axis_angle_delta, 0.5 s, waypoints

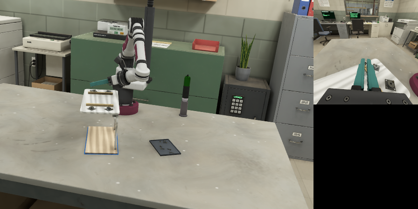R 363 -46 239, -16 -92 -35, -98 19 -6, 6. Camera 1778 473 669, -94 -15 -32, -19 98 9

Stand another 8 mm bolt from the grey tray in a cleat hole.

position: -0.1 -0.3 -1.4; rotation: -0.69 0.69 -0.21 1.2; gripper: 0.0
